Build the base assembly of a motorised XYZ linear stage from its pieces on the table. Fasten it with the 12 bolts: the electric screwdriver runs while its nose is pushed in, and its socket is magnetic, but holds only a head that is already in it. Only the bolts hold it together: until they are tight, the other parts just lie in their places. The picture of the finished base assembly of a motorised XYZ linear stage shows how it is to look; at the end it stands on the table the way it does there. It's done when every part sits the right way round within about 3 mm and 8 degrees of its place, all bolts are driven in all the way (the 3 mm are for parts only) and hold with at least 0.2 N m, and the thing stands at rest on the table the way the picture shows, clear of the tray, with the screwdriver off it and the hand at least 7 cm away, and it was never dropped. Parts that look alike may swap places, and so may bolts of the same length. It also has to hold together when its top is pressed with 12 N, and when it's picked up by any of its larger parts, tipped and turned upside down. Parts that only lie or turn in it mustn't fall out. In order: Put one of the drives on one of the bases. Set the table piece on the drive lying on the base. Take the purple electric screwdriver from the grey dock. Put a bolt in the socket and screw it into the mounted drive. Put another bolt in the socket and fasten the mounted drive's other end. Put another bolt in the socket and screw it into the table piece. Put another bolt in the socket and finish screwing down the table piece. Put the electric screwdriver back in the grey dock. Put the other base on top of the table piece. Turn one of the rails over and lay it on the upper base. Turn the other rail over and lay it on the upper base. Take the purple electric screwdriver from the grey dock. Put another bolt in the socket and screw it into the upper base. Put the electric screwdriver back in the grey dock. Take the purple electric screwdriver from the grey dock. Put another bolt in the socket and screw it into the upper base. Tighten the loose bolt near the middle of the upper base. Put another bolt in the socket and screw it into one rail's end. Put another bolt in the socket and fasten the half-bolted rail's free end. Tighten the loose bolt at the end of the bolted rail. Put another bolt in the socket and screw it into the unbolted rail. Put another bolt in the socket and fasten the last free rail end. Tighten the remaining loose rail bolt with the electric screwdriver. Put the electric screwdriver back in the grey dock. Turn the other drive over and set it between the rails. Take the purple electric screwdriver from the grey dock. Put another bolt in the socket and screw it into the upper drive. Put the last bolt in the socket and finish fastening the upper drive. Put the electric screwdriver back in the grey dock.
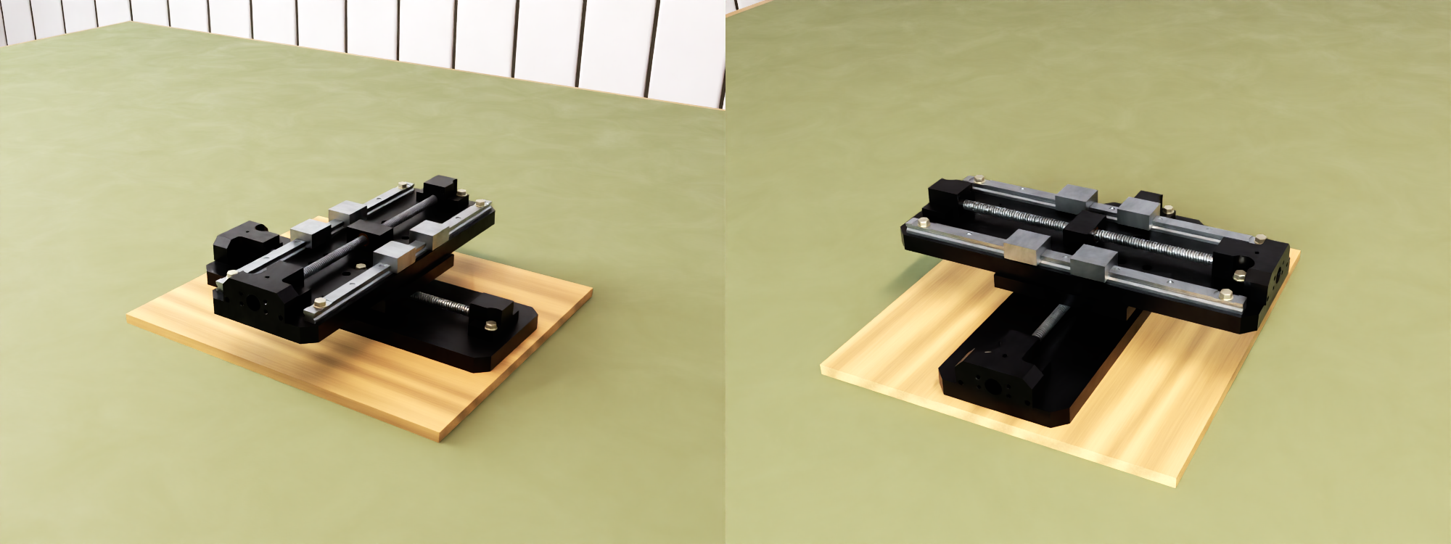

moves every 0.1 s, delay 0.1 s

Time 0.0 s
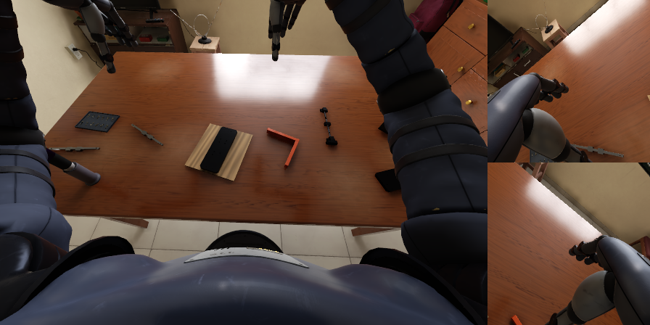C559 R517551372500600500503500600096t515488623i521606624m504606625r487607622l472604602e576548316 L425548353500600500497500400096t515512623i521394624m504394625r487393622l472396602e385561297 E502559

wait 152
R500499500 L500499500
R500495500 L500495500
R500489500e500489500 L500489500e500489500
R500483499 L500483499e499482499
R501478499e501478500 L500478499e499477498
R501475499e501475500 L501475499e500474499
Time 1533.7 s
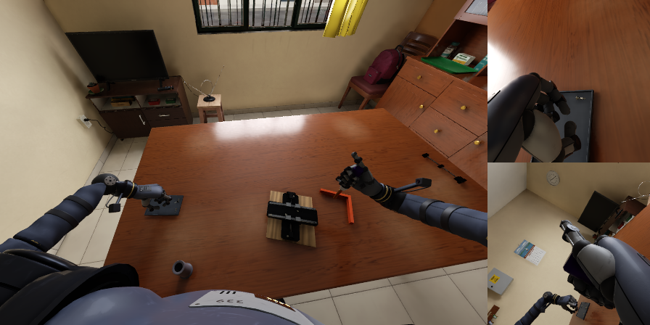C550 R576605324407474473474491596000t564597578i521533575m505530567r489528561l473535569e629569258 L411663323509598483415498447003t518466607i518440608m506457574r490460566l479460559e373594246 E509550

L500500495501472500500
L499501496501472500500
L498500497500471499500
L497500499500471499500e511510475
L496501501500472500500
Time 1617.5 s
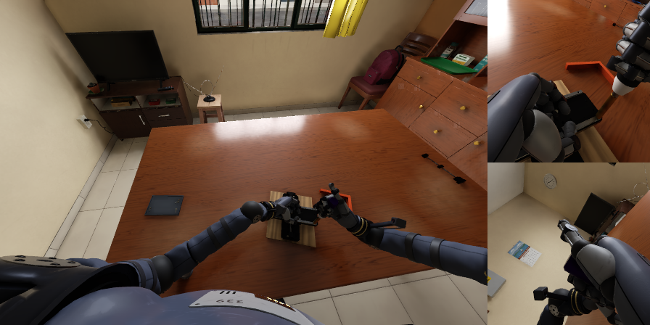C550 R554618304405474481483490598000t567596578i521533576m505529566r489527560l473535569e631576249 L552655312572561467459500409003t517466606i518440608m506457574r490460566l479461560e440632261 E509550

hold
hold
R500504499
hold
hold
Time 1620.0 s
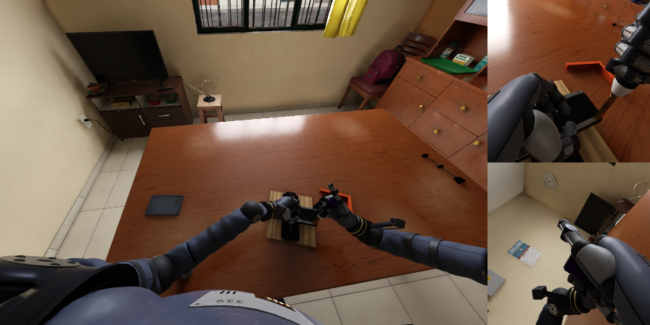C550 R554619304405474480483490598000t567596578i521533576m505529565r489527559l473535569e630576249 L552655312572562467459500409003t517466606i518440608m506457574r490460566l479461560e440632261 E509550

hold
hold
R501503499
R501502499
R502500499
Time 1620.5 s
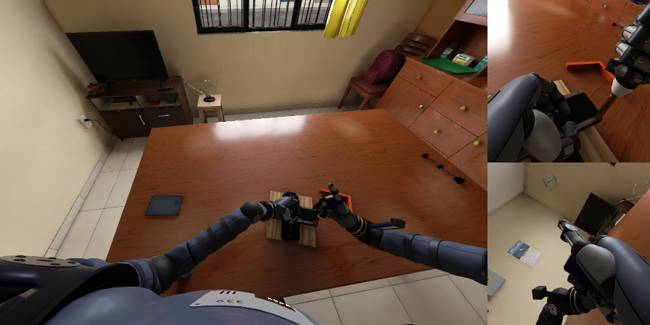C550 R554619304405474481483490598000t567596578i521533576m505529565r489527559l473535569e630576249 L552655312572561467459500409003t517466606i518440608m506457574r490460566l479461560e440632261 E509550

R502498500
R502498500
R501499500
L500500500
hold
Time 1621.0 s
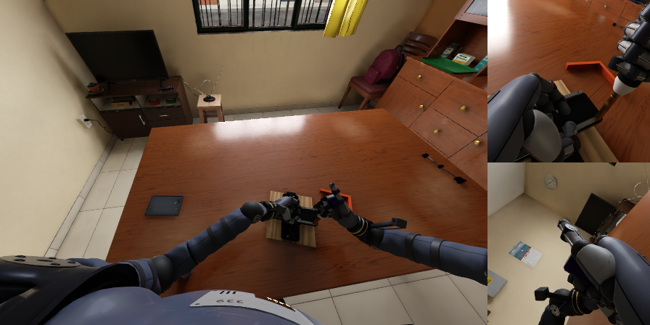C550 R555618304406473481483490598000t567596578i521533576m505529565r489527559l473535569e630576248 L552655311572562467459500409003t517466606i518440608m506457574r490460566l479461560e440632261 E509550

hold
hold
hold
hold
hold
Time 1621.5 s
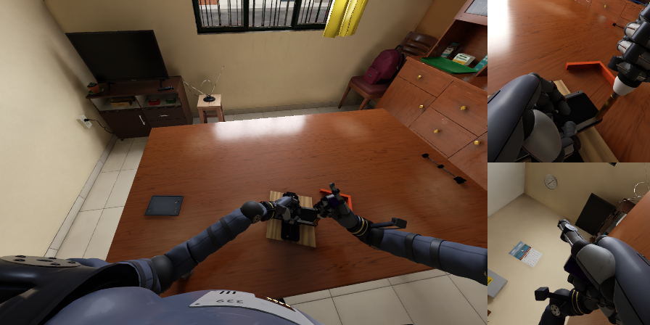C550 R555618304406473480483490598000t567596578i521533576m505529565r489527559l473535569e630576249 L552655311572562467459500409003t517466606i518440608m506457574r490460566l479461560e440632261 E509550

hold
hold
hold
hold
hold
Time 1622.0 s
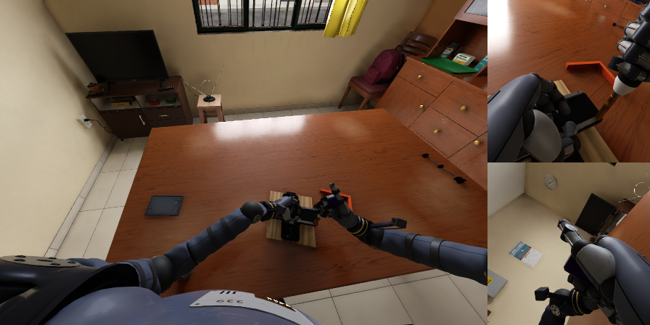C550 R555618304406473480483490598000t567596578i521533576m505529565r489527559l473535569e630576249 L552655311572562467459500409003t517466606i518440608m506457574r490460566l479461560e440632261 E509550

hold
hold
hold
hold
R500499501
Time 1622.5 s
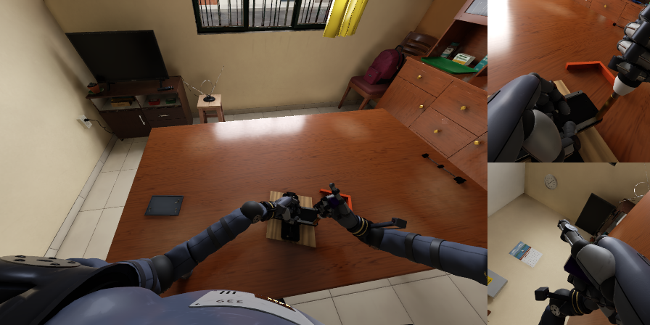C550 R555618304406473480483490598000t567596578i521533576m505529565r489527559l473535569e630576249 L552655311572562467459500409003t517466606i518440608m506457574r490460566l479461560e440632261 E509550

R500498503498500499500
R499497502498501498500
R498497499500501497500
R498497497502500497500
R500498495503500499500
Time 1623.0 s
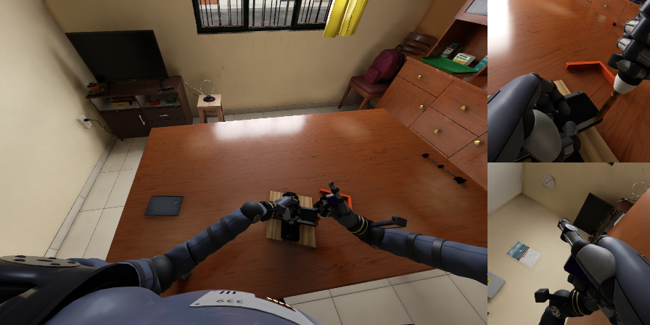C550 R554617304405474481483491598000t567596578i521533576m505529565r489527559l473535569e631575248 L552655311572562467459500409003t517466606i518440608m506457574r490460566l479461560e440632261 E509550

R503498497502500501500
R504498500500500502500
R503498501
R500497502499500500500
R499498502499500499500
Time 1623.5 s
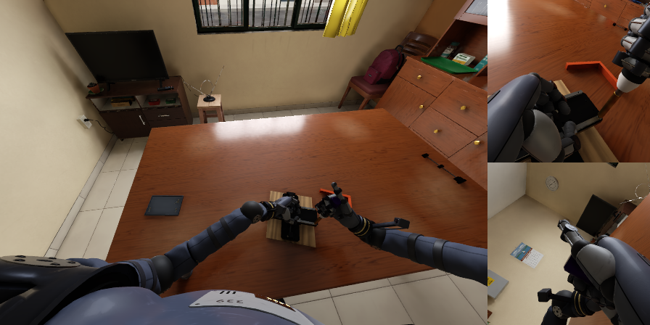C550 R555616304406472481483489598000t567596578i521533576m505529565r489527559l473535569e631575248 L552655311572562467459500409003t517466606i518440608m506457574r490460566l479461560e440632261 E509550

R499499501499500499500
hold
hold
hold
hold
R499499500
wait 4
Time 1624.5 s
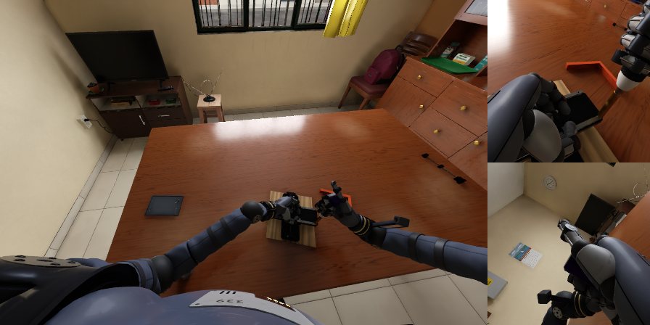C550 R555616305406473481483491598000t567596578i521533576m505529565r489527559l473535569e631574248 L552655311572562467459500409003t517466606i518440608m506457574r490460566l479461560e440632261 E509550

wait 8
R499498499
R499495499
R499490499501500499500
R499487499
R499484500
R500481500e505487495
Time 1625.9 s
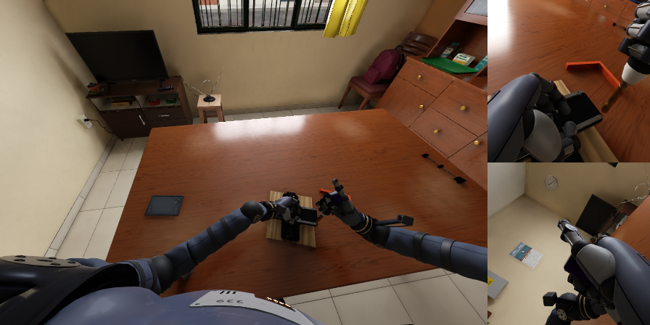C550 R555612304406473481483490598000t567596578i521533576m505529565r489527559l473535569e632573246 L552655311572562467459500409003t517466606i518440608m506457574r490460566l479461560e440632261 E509550

R500482501
R500486500
R500491500
hold
hold
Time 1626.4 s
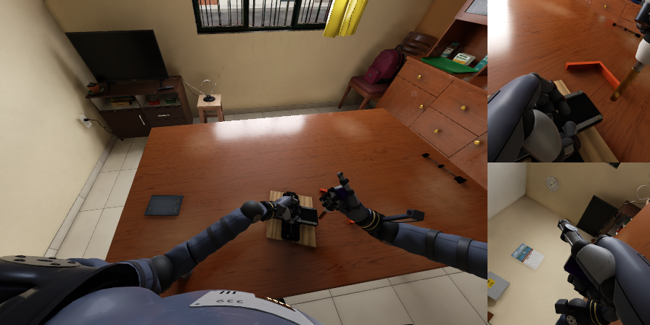C550 R555604305405473481483490598000t567596578i521533576m505529565r489527559l473535569e634567243 L552654312572562467459500409003t517466606i518440608m506457574r490460566l479461560e440632261 E509550

hold
hold
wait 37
L489490500500497500500
R499499500 L474477500500494500500
R485500501500497499500 L463473500500491500500e472498483
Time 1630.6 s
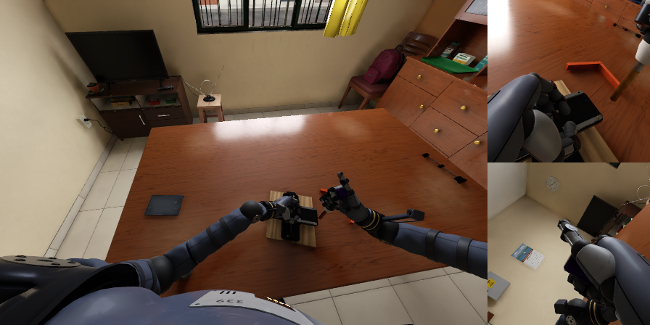C550 R555604304406473481483490598000t567596578i521533576m505529565r489527559l473535569e634567243 L550653311572561468460500408003t517466606i518440608m506457574r490460566l479461560e439632260 E509550

R465501504500494499500 L458477500500490500500
R453502506500492500500 L455486501500490499500
R450502507500491500500 L454495502500490500500
R451502507500491499500 L453504503500489500500
R452503506500492499500 L454512503500489500500
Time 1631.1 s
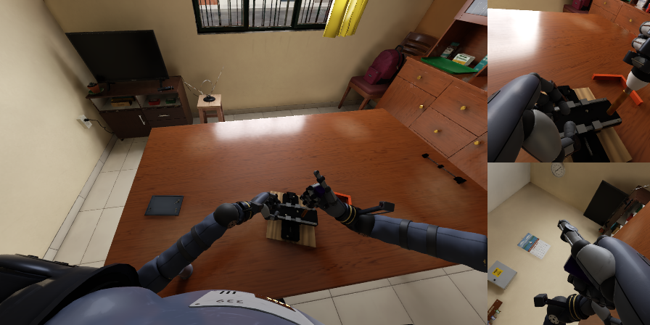C550 R541606306408473472474490596000t567596578i521533576m505529565r489527559l473535569e629573255 L531644312577561481476500403003t517466606i518440608m506457574r490460566l479461560e424631248 E509550

R454504506500492499500 L459517501500491500500
R456504507500492499500 L468519500500493500500
R468507506500495499500 L481518500500495500500
R484512503500498499500 L492515500
R496515501e492506507 L499509500
